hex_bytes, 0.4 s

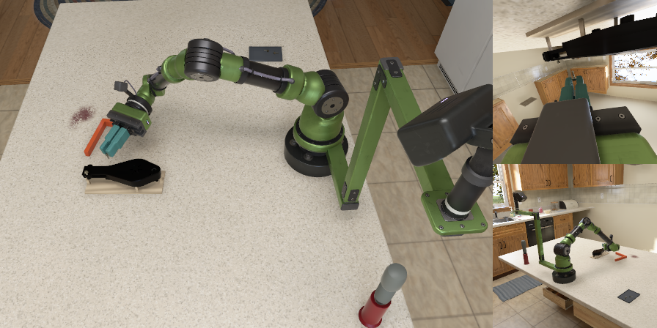R -340 790 707, -43 19 -89, 90 0 -43, 8. Camera 891, 0 77 64, 100 0 0

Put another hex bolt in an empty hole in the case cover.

7F36B58B9800800800FEF
